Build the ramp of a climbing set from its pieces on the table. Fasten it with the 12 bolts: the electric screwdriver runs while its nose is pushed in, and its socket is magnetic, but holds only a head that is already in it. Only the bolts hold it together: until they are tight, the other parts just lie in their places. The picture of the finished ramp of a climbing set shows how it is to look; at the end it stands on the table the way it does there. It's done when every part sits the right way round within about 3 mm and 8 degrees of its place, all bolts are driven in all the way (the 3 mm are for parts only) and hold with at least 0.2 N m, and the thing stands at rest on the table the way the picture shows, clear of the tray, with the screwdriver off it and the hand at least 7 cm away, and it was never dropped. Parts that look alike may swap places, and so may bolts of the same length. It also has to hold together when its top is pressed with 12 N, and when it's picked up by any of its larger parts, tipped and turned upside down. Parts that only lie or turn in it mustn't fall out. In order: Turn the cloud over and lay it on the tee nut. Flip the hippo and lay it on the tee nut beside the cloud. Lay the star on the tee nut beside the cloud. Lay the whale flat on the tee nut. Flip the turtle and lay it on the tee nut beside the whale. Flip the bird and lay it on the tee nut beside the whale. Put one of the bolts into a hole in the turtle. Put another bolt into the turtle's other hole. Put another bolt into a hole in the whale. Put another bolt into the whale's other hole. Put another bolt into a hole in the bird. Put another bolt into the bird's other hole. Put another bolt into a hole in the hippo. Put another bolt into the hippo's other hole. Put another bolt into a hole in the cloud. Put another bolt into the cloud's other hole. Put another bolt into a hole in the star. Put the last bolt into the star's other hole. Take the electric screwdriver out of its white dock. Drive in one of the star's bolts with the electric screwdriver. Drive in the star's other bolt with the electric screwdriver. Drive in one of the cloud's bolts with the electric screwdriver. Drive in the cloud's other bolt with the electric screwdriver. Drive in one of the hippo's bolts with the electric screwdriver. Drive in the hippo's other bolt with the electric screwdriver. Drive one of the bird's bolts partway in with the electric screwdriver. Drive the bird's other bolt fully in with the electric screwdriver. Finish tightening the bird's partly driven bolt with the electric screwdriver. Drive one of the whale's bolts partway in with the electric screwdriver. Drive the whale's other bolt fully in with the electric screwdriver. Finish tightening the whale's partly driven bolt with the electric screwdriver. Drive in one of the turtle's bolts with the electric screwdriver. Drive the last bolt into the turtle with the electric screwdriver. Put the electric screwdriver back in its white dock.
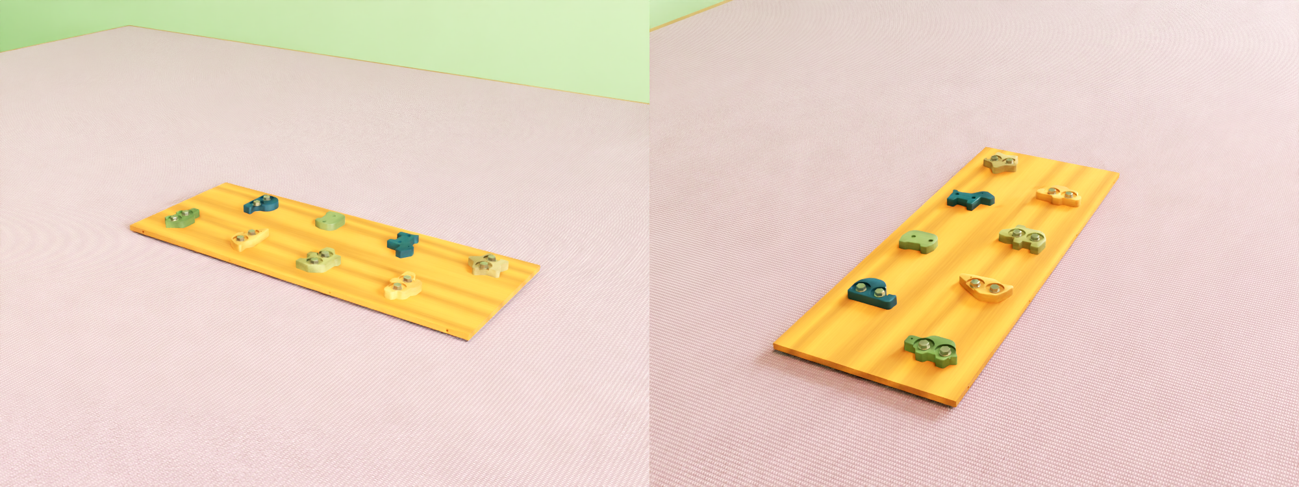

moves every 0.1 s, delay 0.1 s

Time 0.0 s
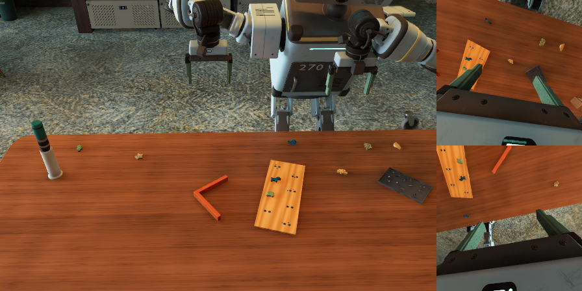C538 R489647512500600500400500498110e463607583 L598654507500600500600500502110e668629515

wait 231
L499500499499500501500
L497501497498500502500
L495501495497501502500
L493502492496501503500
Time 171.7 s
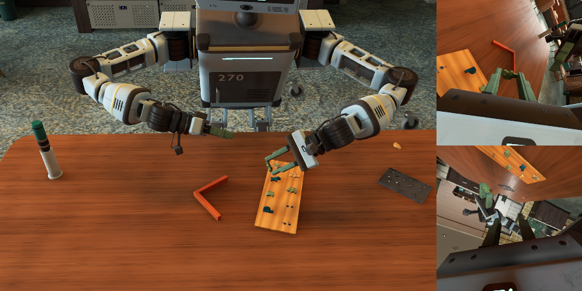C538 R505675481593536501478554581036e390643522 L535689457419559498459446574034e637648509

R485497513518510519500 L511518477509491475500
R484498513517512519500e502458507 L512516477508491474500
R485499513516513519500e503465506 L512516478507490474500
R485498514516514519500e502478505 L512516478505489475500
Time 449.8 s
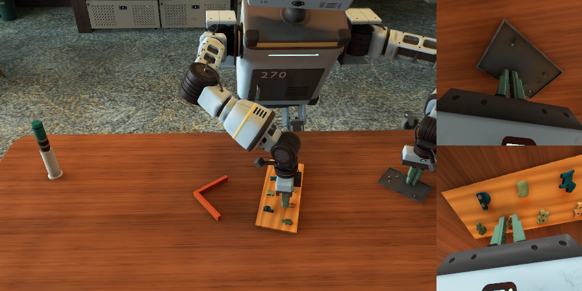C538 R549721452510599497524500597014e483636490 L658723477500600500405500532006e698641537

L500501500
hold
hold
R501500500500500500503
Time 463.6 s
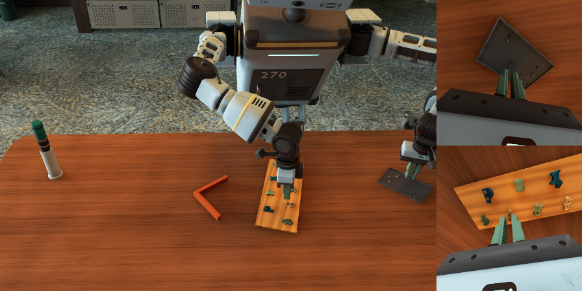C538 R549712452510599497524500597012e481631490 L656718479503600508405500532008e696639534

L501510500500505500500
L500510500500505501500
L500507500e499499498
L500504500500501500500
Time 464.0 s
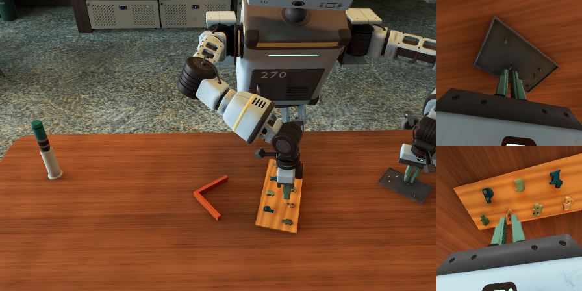C538 R549712452510599497524500597012e481631490 L656722479503600508408500539008e696641534

L500502499
L500502500
hold
hold
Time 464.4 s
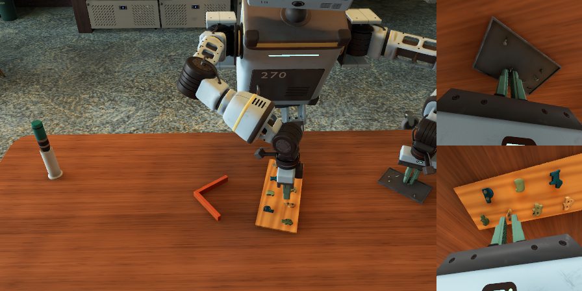C538 R549712452510599497524500597012e481631490 L656723479503600508408500540008e696640533

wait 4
L500500500500500500497
hold
hold
hold
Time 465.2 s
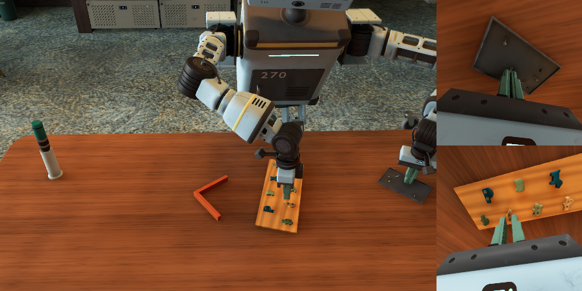C538 R549712452510599497524500597012e481631490 L656723479503600508408500540002e696640533

hold
L500500500500500500497
hold
hold
L500500500500500500507
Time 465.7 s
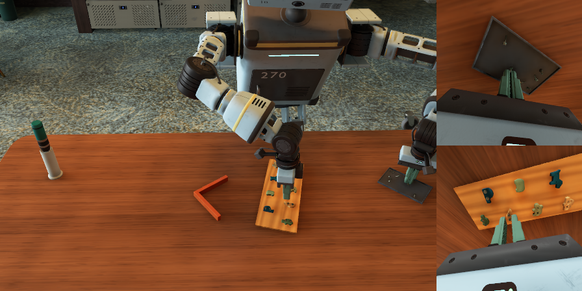C538 R549712452510599497524500597012e481631490 L656723479503600508408500540001e696640533

hold
hold
hold
L500500500500500500490
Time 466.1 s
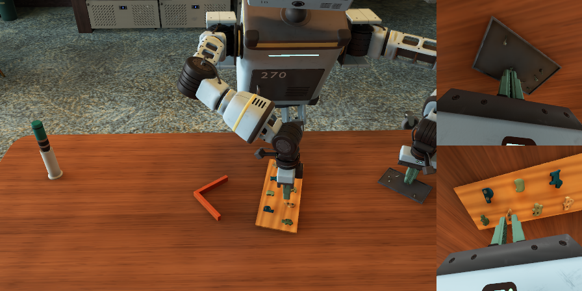C538 R549712452510599497524500597012e481631490 L656723479503600508408500540002e696640533

R500499501500500499500 L500497500
R500497502500499498500 L500493501
R500495505500498497500 L497487501500501501500
R500494508500497495500 L492483500500503502500
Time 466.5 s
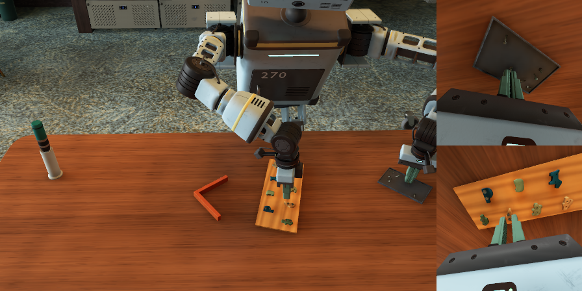C538 R549712453511599497523500597012e480631491 L656722479503600508408500540002e696640533

R500493508500496493500 L479485498499508506500
R500492508500496493500 L466489496498513510500
R500492509500496493500 L455492495498517512500
R500492510500496493500e484497505 L449494494497519514500e490500484
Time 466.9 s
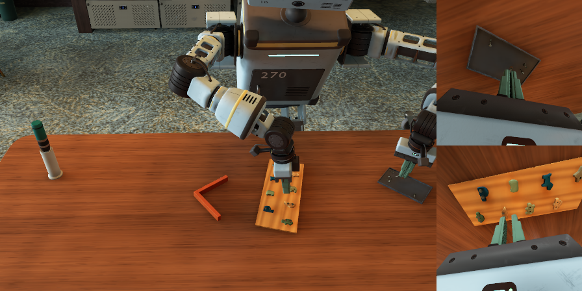C538 R549709456520598498518498598012e474631492 L648715478496600506414493550002e696639533

R499493510500496493500 L447495494495519515500
R500492509499496493500 L449494494494519515500
R500493509499496493500 L451494495493519514500
R500491509499496492500 L450494494492518514500
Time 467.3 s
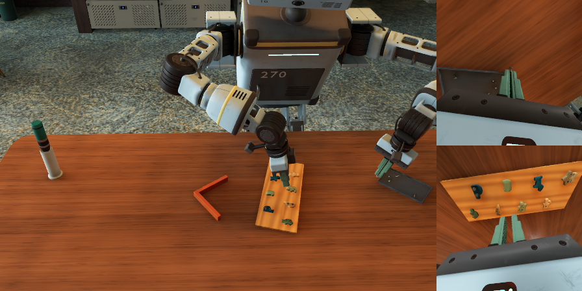C538 R549705460530595499512498599012e467630495 L625713476477597505434481573002e691640526

R499492509500496492500 L450495495492518514500e488506484
R499493510500496493500 L450494496491518514500
R499493510499497493500 L450493495489517514500
R500491510499497493500 L450493495488517514500
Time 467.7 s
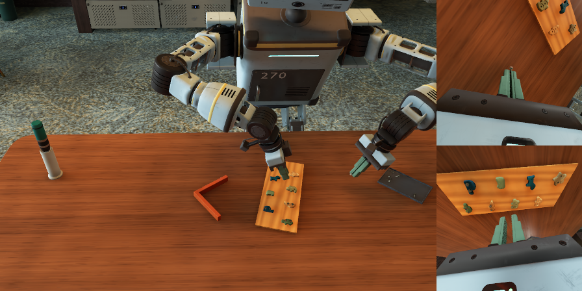C538 R549702464541591500506498600012e459632498 L603710474458591502462480590002e686643519

R500492510499496493500 L451494494488516513500e483510484
R500493508499496493500 L452493493488515513500
R504496507499497494500 L455494494489513511500
R510499506500498495500 L460495496492509508500
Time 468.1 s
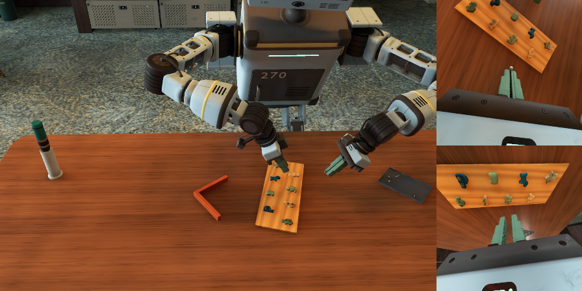C538 R549698468550586500500500600012e453634501 L582707472441580500489492599002e678648512

R515503505 L468497497495505505500
R519506503500499499500e515500492 L476500498
R518506501 L484501499
R513505500 L491500499
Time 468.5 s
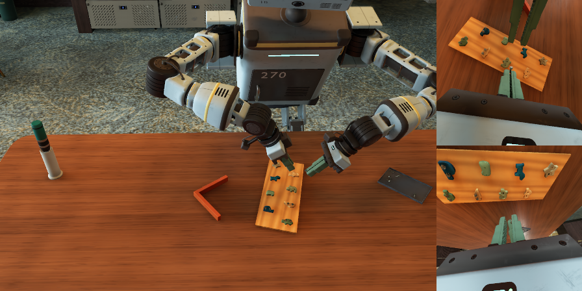C538 R555699471554584501498500600012e456635499 L567706471434575499498500600002e670651507

R506504501 L495501501
R502500500
hold
hold
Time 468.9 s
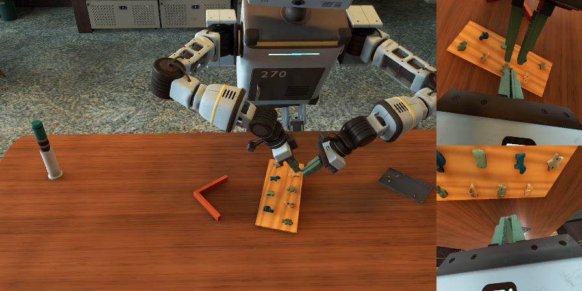C538 R559700470554584501498500600012e459635498 L564706470434575499498500600002e668651505

hold
R500500500
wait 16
R501501500
R503504501
R504507501501501499500
R504507500
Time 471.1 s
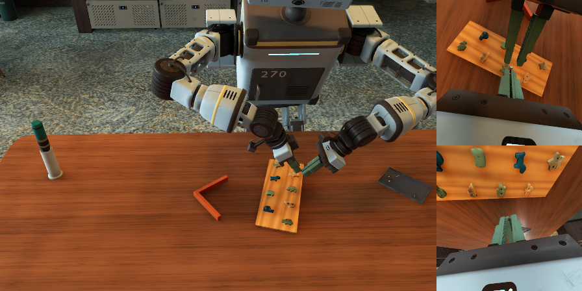C538 R559701471555584501498500600012e460636497 L564706470434575499498500600002e668651505

R503506499
R503504500
R502503500
hold
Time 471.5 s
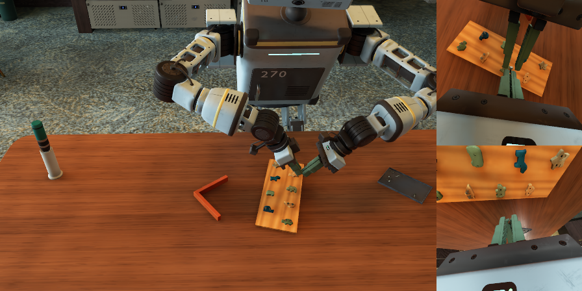C538 R561704471555583501499499600012e461637497 L564706470434575499498500600002e668651505

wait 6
R500500500500500500488
hold
hold
hold
hold
hold
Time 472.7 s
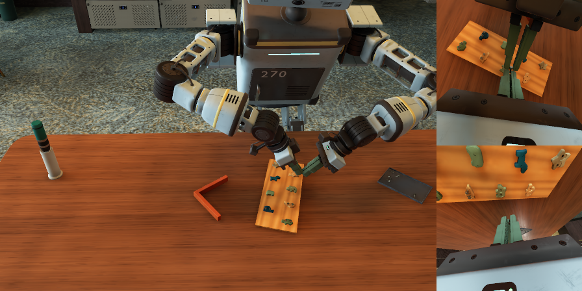C538 R561704470555583501499499600007e461638497 L564706470434575499498500600002e668651505

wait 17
L500500499499500500514
L500500499499500500508
hold
hold
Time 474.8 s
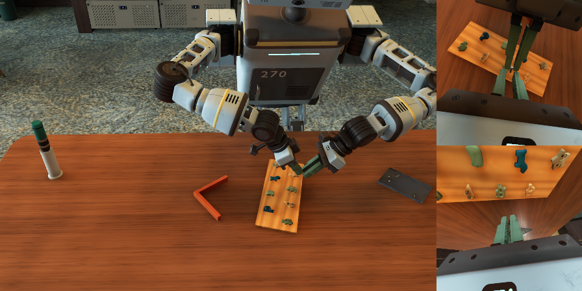C538 R561704471555583501499499600006e461638497 L564706470434575498498501600011e668651505

hold
R499499500 L501500500
R497497500 L504500500
R495492500500500501500 L510500501
R493492500501501504500 L516501502502498500500
